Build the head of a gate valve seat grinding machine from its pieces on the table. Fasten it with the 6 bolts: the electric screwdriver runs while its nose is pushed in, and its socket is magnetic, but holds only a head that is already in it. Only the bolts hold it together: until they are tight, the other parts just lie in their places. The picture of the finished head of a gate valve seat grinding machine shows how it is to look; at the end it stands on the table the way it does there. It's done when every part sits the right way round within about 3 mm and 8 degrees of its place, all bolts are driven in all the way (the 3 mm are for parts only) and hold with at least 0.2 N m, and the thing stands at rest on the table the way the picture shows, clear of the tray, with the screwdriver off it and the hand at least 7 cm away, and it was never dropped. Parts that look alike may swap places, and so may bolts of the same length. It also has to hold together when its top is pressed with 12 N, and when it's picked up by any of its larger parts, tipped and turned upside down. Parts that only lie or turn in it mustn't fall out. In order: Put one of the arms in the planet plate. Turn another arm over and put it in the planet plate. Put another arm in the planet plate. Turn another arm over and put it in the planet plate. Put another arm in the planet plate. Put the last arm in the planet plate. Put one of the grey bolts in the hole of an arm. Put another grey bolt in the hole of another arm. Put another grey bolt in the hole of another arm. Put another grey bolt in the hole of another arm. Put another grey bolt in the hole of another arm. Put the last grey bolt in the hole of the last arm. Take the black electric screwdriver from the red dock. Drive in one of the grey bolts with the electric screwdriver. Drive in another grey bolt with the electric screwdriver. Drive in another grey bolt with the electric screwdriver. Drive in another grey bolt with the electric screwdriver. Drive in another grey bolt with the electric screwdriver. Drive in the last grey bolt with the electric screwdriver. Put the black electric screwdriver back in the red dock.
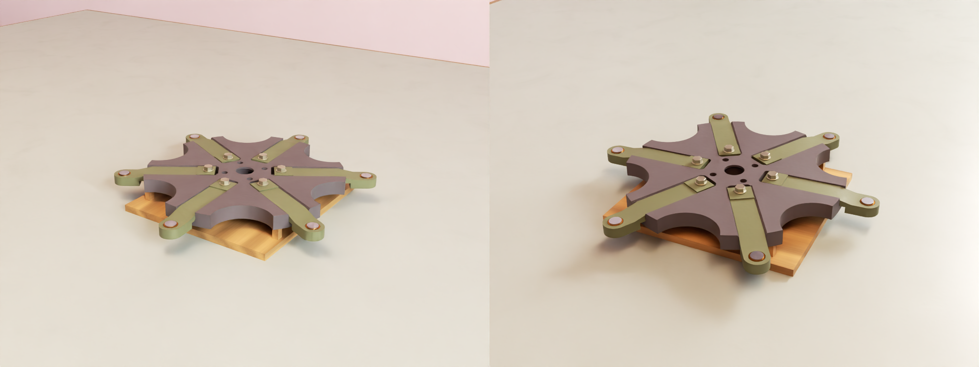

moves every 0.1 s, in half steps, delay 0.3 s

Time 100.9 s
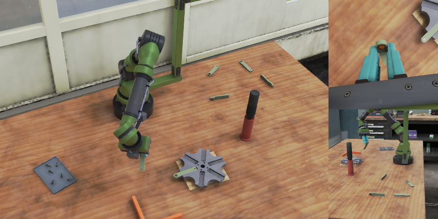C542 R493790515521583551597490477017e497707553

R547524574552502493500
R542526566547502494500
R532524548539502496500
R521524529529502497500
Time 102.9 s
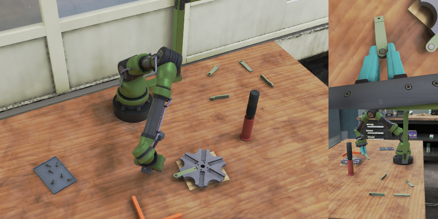C542 R500813513512592537595500470017e512715552

R495516491469500511500
R497512495477498508490
R498508497487498505500
hold
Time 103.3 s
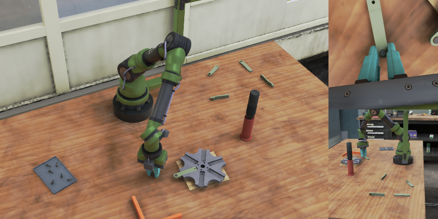C542 R500818510503600506595499469018e518711563

R499500498498500501500
R500500500
hold
hold
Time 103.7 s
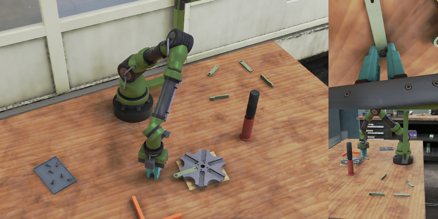C542 R499819510500600500595500470017e519711565

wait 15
R500492500
R500478500
R509466495500498500500
R519460489
R537458481502494499500
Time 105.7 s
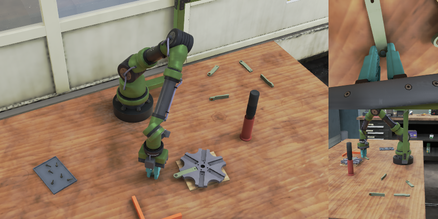C542 R499818510500600500595500470017e518709567

R555458471502492499500
R570466465503490501500
R580476459503488501500
R588488456502488499500e529536483
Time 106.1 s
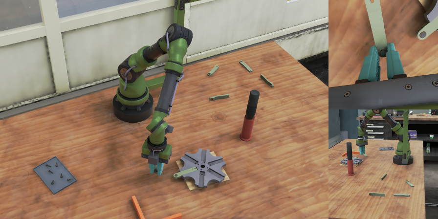C542 R505809507501600500596500473017e519708570

R590498455501490497500
R587506459501490497500
R579510461502490499500
R564514468502492499500
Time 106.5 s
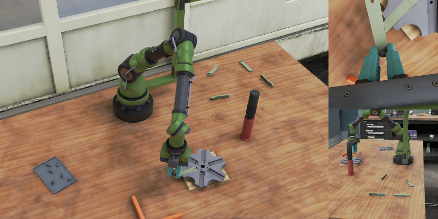C542 R525805497500600502598500482017e525715566

R546518476499494498500
R526522485499496498500
R512522493
R503516498
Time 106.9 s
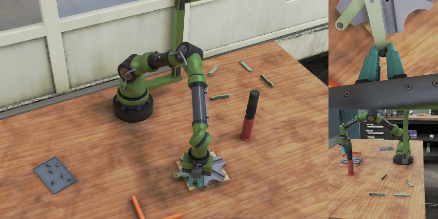C542 R539807490500600503599500487017e528724560

hold
hold
hold
hold
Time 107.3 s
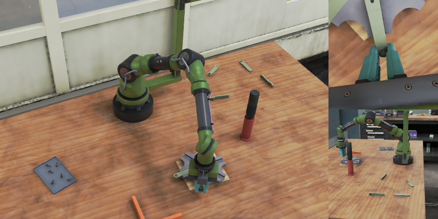C542 R541811489500600503599500489017e529726559

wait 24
R500500500
R500504500
R502508499
R503508501502498499500
R501506502
R498504501
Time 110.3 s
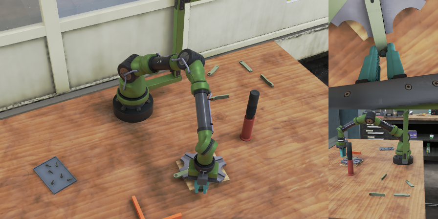C542 R541811489501600503599500489017e529726559

R497504499
hold
R500502500503500501500
R501504502
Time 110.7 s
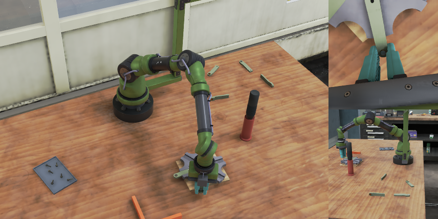C542 R541813489501600504599499490017e529727558

R501506502503500501500
R499506503503500501500
R500506504504500500500
R500506504
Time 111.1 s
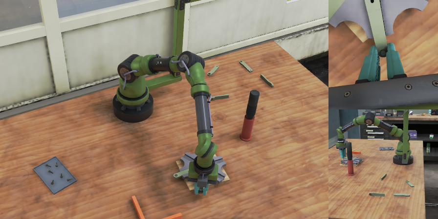C542 R541813489501600505599500489017e529728557

R500506504503500498500
R500506504
R500504504503500501500
R501502502
